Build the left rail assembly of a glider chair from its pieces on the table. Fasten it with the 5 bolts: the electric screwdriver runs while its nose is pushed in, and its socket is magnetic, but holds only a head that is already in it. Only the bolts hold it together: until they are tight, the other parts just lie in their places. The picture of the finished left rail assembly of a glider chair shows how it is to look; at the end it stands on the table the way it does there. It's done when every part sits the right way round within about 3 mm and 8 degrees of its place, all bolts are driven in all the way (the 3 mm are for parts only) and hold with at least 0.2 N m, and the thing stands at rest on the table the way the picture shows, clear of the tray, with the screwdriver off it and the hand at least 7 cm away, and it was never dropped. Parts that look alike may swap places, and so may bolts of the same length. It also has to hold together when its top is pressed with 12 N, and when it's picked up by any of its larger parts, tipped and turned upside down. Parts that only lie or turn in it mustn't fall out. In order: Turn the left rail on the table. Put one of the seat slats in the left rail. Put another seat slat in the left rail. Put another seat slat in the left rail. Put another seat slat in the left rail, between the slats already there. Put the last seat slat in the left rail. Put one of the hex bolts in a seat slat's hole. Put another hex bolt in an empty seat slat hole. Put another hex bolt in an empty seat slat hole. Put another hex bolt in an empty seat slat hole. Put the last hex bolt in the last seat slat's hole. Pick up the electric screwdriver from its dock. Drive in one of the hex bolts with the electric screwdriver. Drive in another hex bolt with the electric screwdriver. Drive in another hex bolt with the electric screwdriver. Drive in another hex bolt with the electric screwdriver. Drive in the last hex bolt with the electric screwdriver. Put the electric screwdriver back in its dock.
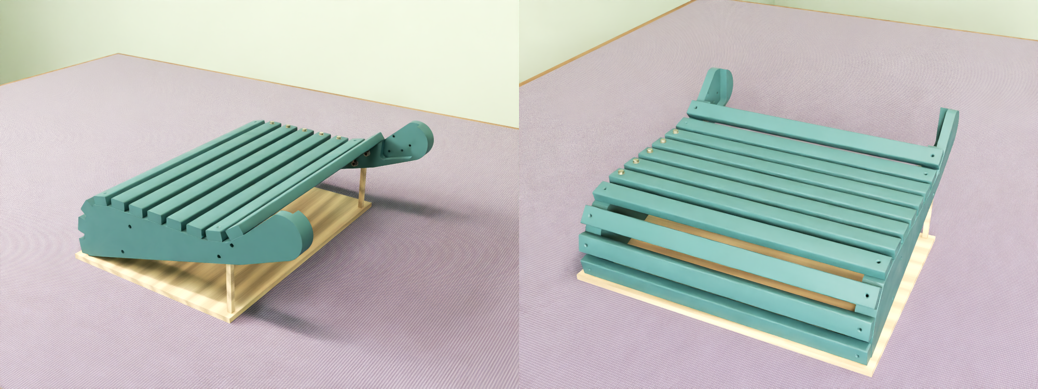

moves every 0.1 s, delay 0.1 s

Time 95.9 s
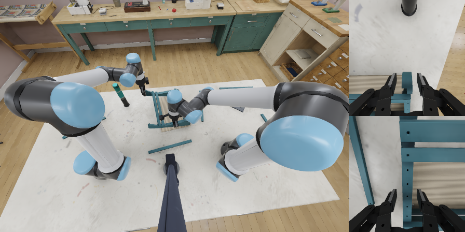C560 R498691344500600500477500597038 L440682406500600500478500598044

L500500500500500500480
hold
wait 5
R501501500500499500500 L499500498500500501500
R504501502500496500500 L497500495501498501500
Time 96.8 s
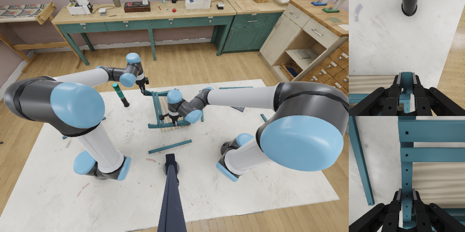C560 R498691344500600500477500597019 L440682406500600500477500597019

R508502504500494500500 L494500491500495501500
R510502506501492500500 L493500489500494500500
R512502507501490499500 L492500486500492500500
R513502508501489499500 L491500484500491500500
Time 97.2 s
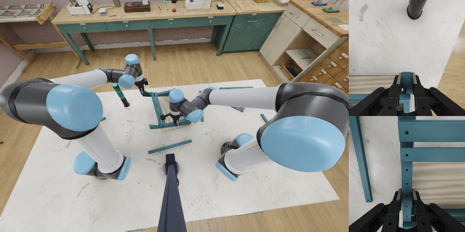C560 R500691345499600500470500596019 L438682402500600501470499596019

R514502508501488499500 L491500481500490500500
R515502510501487499500 L490500479500489501500
R515502512501486499500 L491499477499488501500
R516502514501484499500 L492499475499487501500
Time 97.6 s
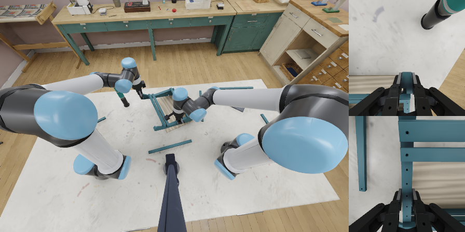C560 R505691349499600500455500589019 L435682395500600501455499589019

R516502515501484499500 L494499473499486501500
R514502516501484499500 L495499472499486500500
R514502518501483499500 L496499471499485500500
R513502519501483499500 L499498470499485501500
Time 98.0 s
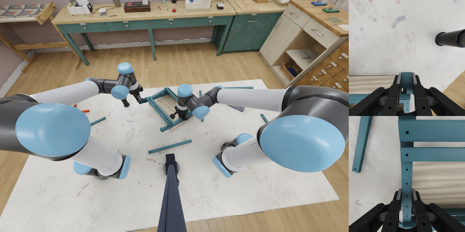C560 R511691354499600500436500577019 L432682384500600501436499577019

R512502520501483499500 L501498470499485501500
R511502521502482499500 L503498471499485500500
R510502522502482500500 L506498472499484500500
R508502522501483500500 L507499472499485500500
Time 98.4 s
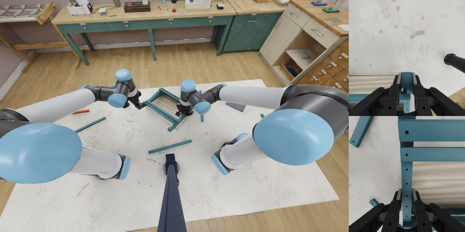C560 R516691362499600499419500558019 L433682371500600501419499558019

R506502522501483499500 L508499473499485500500
R504502521502484500500 L510499473499486500500
R503502520502484500500 L511499474499486500500
R502502519501485500500 L511500477499487500500
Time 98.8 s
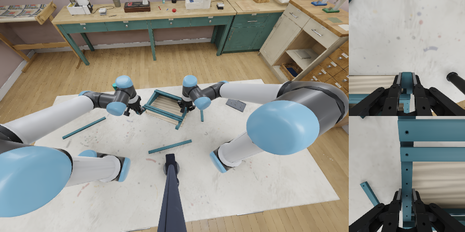C560 R519691370500600499407500537019 L436682359499600501407499537019

R501502519501486500500 L511500480499489500500
R500502518501487500500 L511500482499489500500
R499502516501489500500 L511500484499491499500
R499502515501490501500 L510500486499492499500
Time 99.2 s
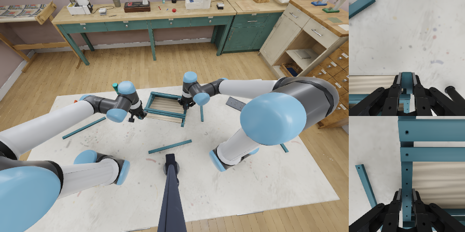C560 R520691378500600499402500518019 L441682350499600501402499518019

R499502513502491501500 L510500489499493500500
R499502511501492501500 L508500490499495500500
R499502508501494500500 L506500493500496499500
hold
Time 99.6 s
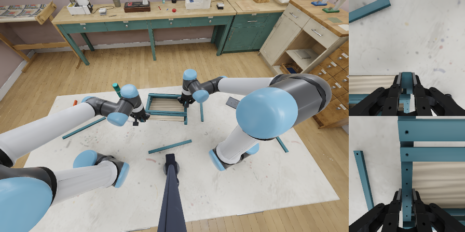C560 R520691382500600500400500506019 L445682345499600500400499505019

R500502503501498500517 L501500499499501500517
hold
R500501501
hold
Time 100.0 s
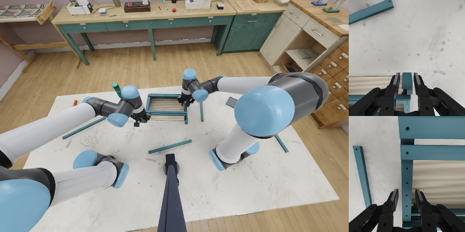C560 R520692384500600500400500503036 L445682343499600500400499504038

hold
hold
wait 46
R500497500
R500487500
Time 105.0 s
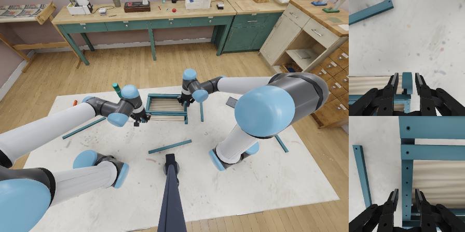C560 R520691384500600500400500502036 L445682344499600500400499505036

R503477500500502501500
R509471502501507501500
R518473504501516501500
R528485506502528502500
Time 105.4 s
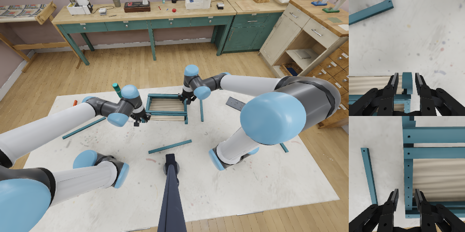C560 R521683384499600501400499507036 L445682344499600500400499505036

R536496508502538504503
R541503509502542505500
R542505508502541505500
R542504506501540505496
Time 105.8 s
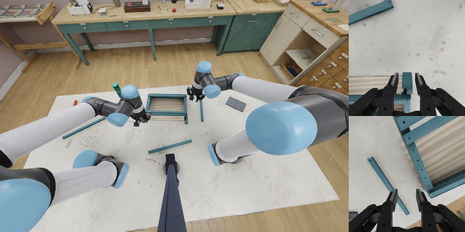C560 R536679387495600506417492556039 L445682344499600500400499505036

R537503504500537505495
R531503504500531504500
R525503505500524503500
R518502505500518503500
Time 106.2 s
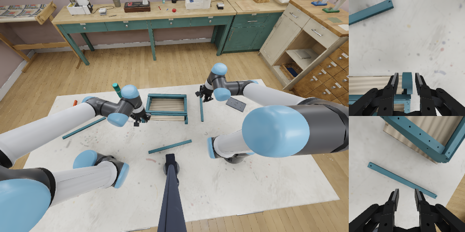C560 R553681389491599510460487591034 L445682344499600500400499505036

R513502503500513502500
R506501501
hold
hold
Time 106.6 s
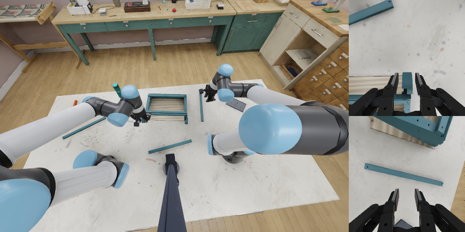C560 R559682390489599512480486597034 L445682344499600500400499505036

R500500500
hold
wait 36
R500500500500501500500 L500499500
R500502500499507500500 L500491500
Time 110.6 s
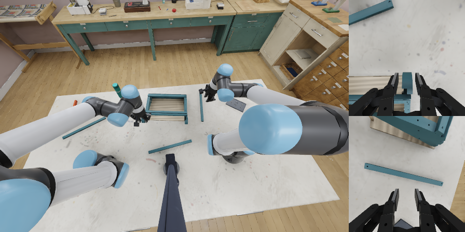C560 R559681390490599512479486597034 L445682344499600500400499505036

R499504500498516501500 L501480500
R498507501496526501500 L502470503502503498500
R498509502495535501500 L502464508505508496500
R497511502494540502500 L503468512511518493500
